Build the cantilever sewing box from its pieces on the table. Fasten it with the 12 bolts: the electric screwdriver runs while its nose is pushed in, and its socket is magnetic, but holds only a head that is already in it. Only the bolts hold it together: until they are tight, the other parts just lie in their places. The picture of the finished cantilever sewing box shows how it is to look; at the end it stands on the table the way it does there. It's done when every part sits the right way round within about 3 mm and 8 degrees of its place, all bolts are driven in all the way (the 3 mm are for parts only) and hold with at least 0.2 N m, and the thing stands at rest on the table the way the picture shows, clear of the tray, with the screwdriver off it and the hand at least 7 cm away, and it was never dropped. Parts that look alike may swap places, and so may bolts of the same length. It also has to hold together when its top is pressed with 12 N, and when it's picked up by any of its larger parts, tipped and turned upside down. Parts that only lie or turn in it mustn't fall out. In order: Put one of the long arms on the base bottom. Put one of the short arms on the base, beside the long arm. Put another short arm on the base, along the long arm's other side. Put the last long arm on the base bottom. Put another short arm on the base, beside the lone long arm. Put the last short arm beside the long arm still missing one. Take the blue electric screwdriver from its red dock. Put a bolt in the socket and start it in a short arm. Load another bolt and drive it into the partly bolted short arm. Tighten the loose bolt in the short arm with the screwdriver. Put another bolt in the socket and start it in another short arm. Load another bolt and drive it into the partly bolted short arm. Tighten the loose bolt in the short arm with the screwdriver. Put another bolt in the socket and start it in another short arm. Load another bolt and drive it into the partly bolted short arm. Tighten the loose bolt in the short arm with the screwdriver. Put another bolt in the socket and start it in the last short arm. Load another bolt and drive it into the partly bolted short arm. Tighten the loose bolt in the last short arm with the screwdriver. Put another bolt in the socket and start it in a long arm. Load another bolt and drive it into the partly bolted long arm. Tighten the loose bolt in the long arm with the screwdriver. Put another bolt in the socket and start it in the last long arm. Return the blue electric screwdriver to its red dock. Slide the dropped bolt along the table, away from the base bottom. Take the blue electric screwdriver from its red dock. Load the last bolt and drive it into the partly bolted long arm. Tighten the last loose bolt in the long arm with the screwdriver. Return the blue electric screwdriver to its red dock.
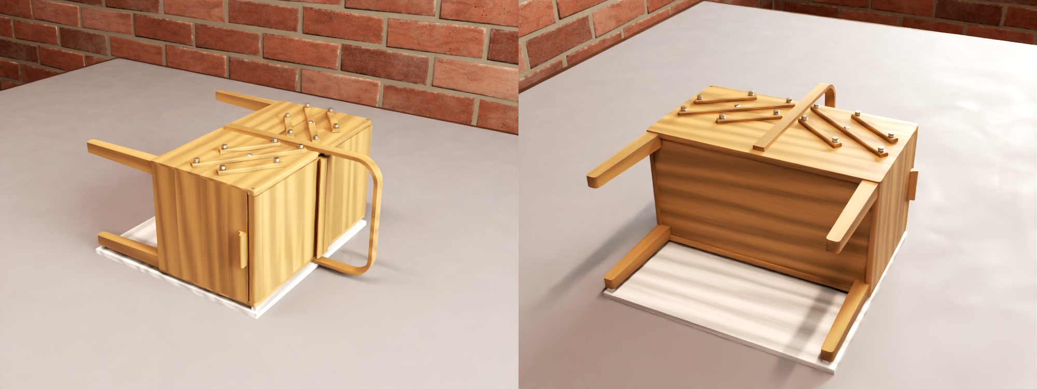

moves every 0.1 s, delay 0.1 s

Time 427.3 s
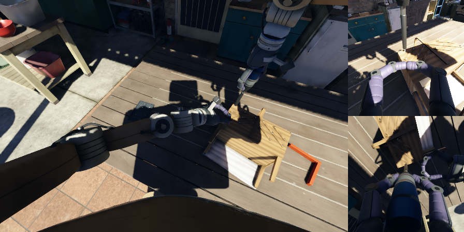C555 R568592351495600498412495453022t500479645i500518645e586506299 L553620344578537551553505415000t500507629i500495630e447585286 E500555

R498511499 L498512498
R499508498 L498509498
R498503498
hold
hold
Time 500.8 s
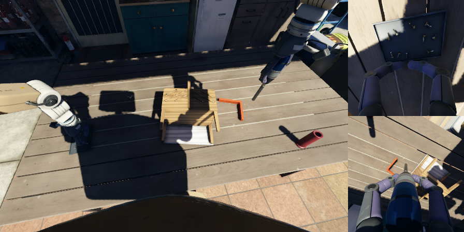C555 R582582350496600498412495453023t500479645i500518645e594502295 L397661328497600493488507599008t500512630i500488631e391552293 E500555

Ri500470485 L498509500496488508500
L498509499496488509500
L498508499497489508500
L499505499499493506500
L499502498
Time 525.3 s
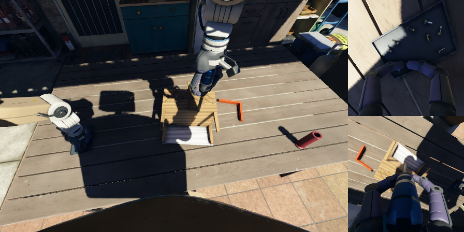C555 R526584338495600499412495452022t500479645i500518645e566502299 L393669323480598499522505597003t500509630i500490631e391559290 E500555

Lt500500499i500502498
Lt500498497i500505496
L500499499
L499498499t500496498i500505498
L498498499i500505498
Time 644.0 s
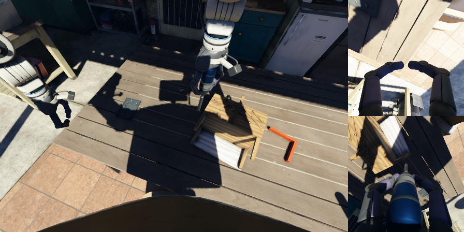C555 R527583338494600500412495453022t500480645i500519646e567501298 L398618332499600506521506402007t500512630i500488630e378537283 E500555

B502510460
B503514446
L501498499 B503516435
B504517428
B504517428
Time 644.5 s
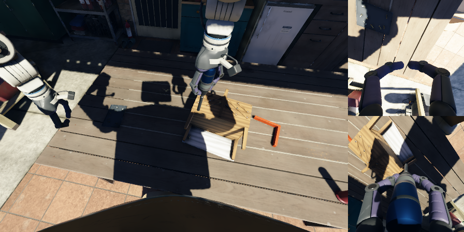C555 R527583338494600500412495453022t500480645i500519646e567501298 L398618332500600506521506402007t500512630i500488630e378537284 E500555

B503517430
B503515437
B503512449
B502509463
B501505480
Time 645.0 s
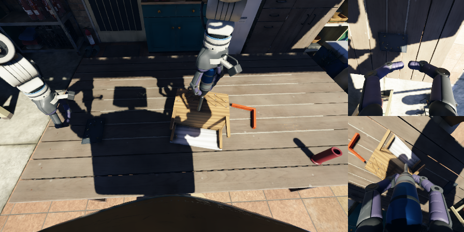C555 R527583338494600500412495453022t500480645i500518646e567501299 L398618332499600506521506402007t500512630i500488630e378536282 E500555

hold
hold
hold
hold
hold
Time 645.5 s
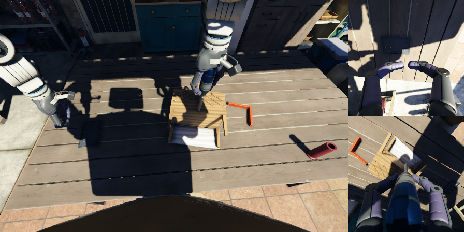C555 R527583338494600500412495453022t500480645i500518646e567501298 L398618332499600506521506402007t500512630i500488630e378537283 E500555

hold
hold
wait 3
L501500499
L501507499e503501503
L500516498e503501504
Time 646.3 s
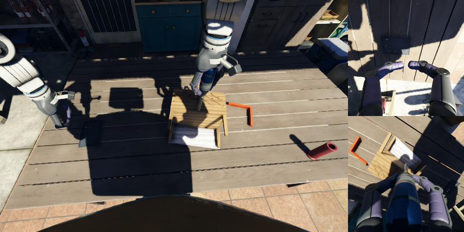C555 R527583338494600500412495453022t500480645i500518646e567501298 L398619332499600506521506402007t500512630i500488630e378537283 E500555

L500526498e505504505
L501535499
L501541499
L501545498
L501545498
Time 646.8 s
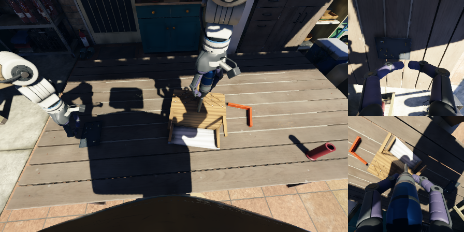C555 R527585338494600500412495453022t500480645i500518646e567502299 L397638333499600505521505402007t500512630i500488630e381543285 E500555

L501545498
L501540499501501500500
L502534499
L502524499
L501515499
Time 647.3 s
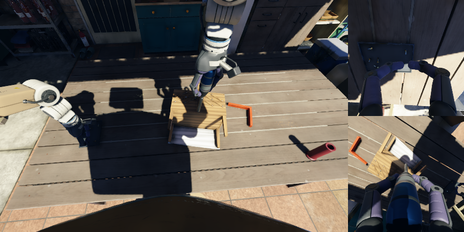C555 R527585338494600500412495453022t500480645i500518646e567502299 L398659332500600505520505402007t500512630i500488630e387556288 E500555

L501506499
hold
hold
hold
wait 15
L502500499499500498500t500501500i500499500
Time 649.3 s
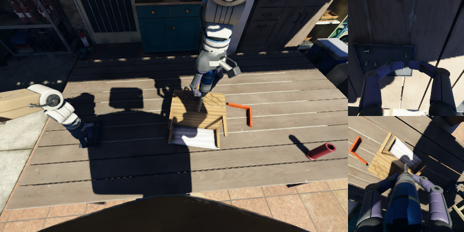C555 R527585338494600500412495453022t500480645i500518646e567502299 L398662333500600505520505402007t500512630i500488630e388558288 E500555

L505505499497500493500
L508510500495500488500t500502500i500498500
L509511500495500486500
L508508501497500489500i500499500
L505502500499500495500
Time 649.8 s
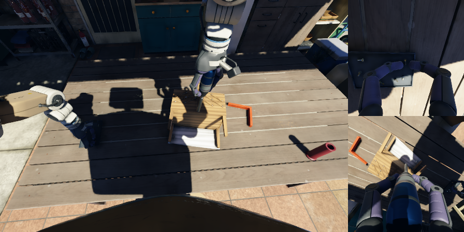C555 R527585338494600500412495453022t500480645i500518646e567502299 L401668333516599498520495402011t500514630i500487631e395563291 E500555

hold
hold
hold
L501498497
L501499497
L501500497
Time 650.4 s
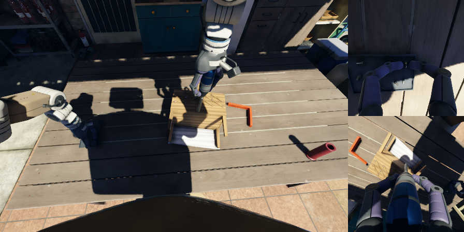C555 R527585338494600500412495453022t500480645i500518646e567502299 L401668333519598498520494402011t500514630i500487631e398564292 E500555

L502501497
L502501497
L501501498
L501501498
L501497497
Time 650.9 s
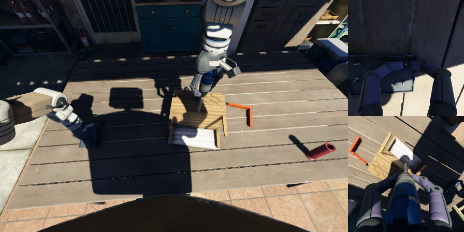C555 R527585338494600500412495453022t500480645i500518646e567502299 L401670333519598498520494402010t500514630i500488629e399566292 E500555

L501496497
Li500499501
hold
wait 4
L502498497t500496500i500503500
Lt500495500i500505500
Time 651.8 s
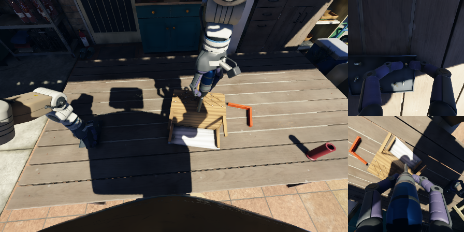C555 R527585338494600500412495453022t500480645i500518646e567502299 L401670333518598498520494402011t500514630i500487630e399565292 E500555

hold
Lt500496500i500505500
Lt500497500i500505500
Lt500501500i500501500
Lt500499498i500504497
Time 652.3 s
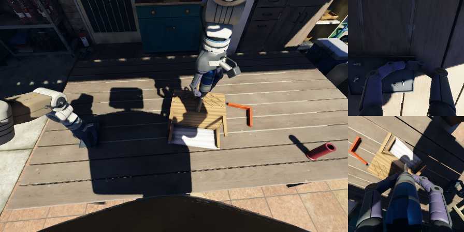C555 R527585338494600500412495453022t500480645i500518646e567502299 L401670333518598498520494402001t500509630i500491631e399565292 E500555

Li500505496
Lt500496498i500505497
L501498498
hold
L501498499t500497498
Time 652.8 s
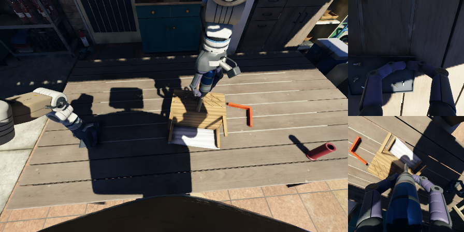C555 R527585338494600500412495453022t500480645i500518646e567502299 L401670333519598498520494402001t500510630i500492630e399566292 E500555

L501497501
L500497503502499500500
L500497503503499500500
L500498503505499501500
L500498503506500502500
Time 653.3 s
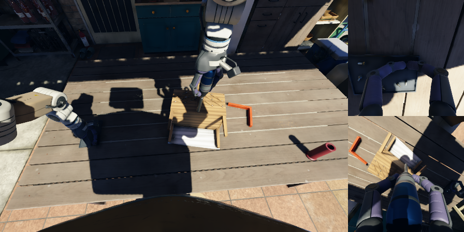C555 R527585338494600500412495453022t500480645i500518646e567502299 L401670335519598500521496402001t500510630i500492630e399566292 E500555

L500498503507500502500
L500498502505499501500
L500498500503499501500
L501498499
hold
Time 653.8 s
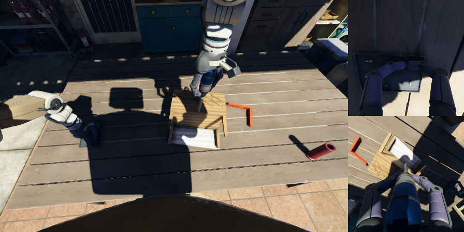C555 R527585338494600500412495453022t500480645i500518646e567502299 L400669338516598509522506403001t500510630i500492630e393565288 E500555

hold
hold
Lt500498499i500502499
Lt500501500i500501500
Lt500502500i500498500
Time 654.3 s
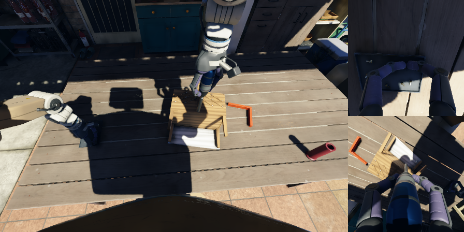C555 R527585338494600500412495453022t500480645i500518646e567502299 L400669338516598509522506403001t500510630i500492630e393565288 E500555

Lt500505500i500496500
Lt500504500
Lt500502500i500496500
hold
hold
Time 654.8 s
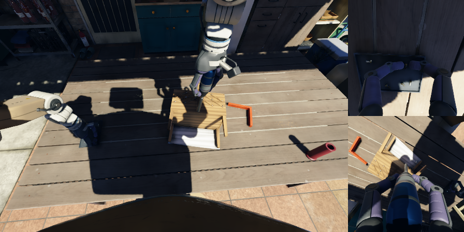C555 R527585338494600500412495453022t500480645i500518646e567502299 L400670338516598509522506403010t500514630i500487630e393565288 E500555

L499498497
L496497496
L495497496t500499500i500501500
L497498498
hold
hold
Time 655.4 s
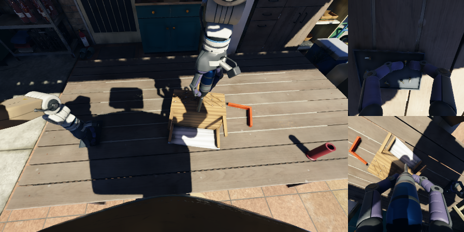C555 R527585338494600500412495453022t500480645i500518646e567502299 L399669337516598509522506403009t500513630i500487630e392565288 E500555

L502498498
Lt500496500i500505500
hold
Lt500496500i500505500
Lt500496500i500505500
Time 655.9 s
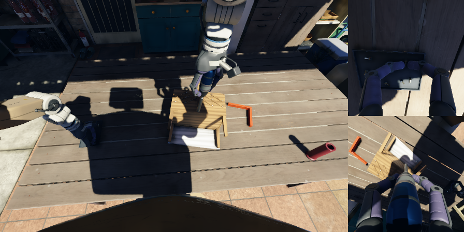C555 R527585338494600500412495453022t500480645i500518646e567502299 L399670337516598509522506403002t500510630i500492630e392565288 E500555

hold
Lt500496500
Lt500500499i500503498
L501498498t500499498i500505497
Li500505496
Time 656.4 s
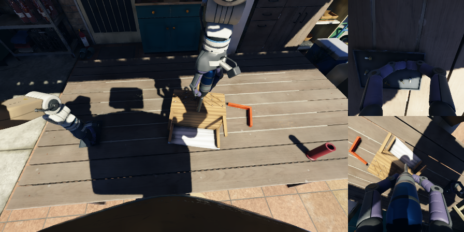C555 R527585338494600500412495453022t500480645i500518646e567502299 L399669337516598509522506403000t500507630i500494631e392565288 E500555

Lt500497498i500506497
Lt500496498i500505497
hold
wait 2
L501496498
L501492498
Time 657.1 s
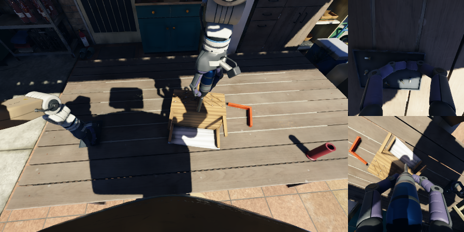C555 R527585338494600500412495453022t500480645i500518646e567502299 L399670337516598509522506403000t500508630i500494631e392565288 E500555

L501485499500500501500
L502475499499499505500
L505466498498498508500
L511460497498497508500
L518461495500497505500
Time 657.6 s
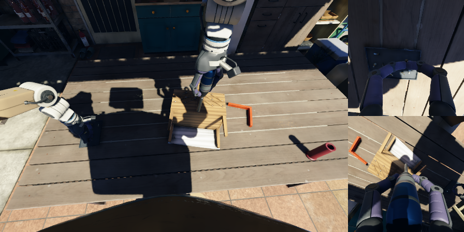C555 R527585338494600500412495453022t500480645i500518646e567502299 L400658337508599508523506403000t500508630i500494631e388559287 E500555

L526471495503497498500
L533480496505498491500
L537486496506498487500
L537487496506498487500e490500489
L537486496507498487500
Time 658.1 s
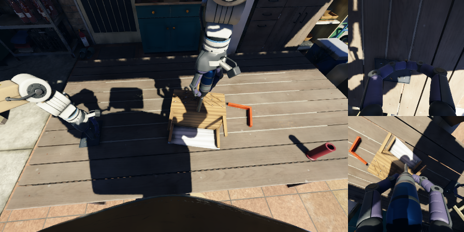C555 R527585338494600500412495453022t500480645i500518646e567502299 L417646336519597518529512405000t500508630i500494631e380554282 E500555

L537486496507498486500
L537487497507498486500
L537487498506498486500
L538487497506498486500
L538486496506498486500
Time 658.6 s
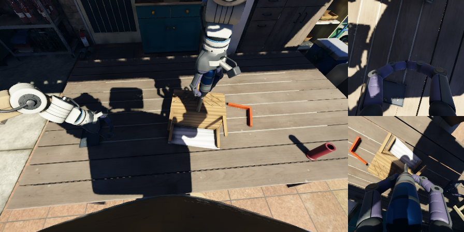C555 R527585338494600500412495453022t500480645i500518646e567502299 L434640335538588528535514408000t500507630i500494631e377556277 E500555

L537487496507498486500e498507493
L537488496507498486500
L537487495506498486500
L537486496506499486500
L537486497507499486500
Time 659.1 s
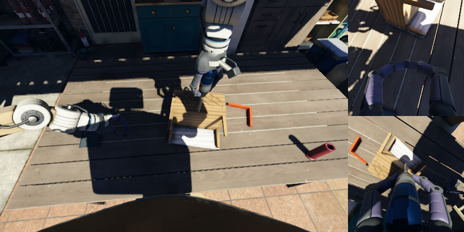C555 R527585338494600500412495453022t500480645i500518646e567502299 L453634334556573539542515411000t500507630i500494631e376561274 E500555

L536487497507498486500
L537487497506498486500
L538487497506499486500
L539488497506499486500e513519502
L539488496506499486500
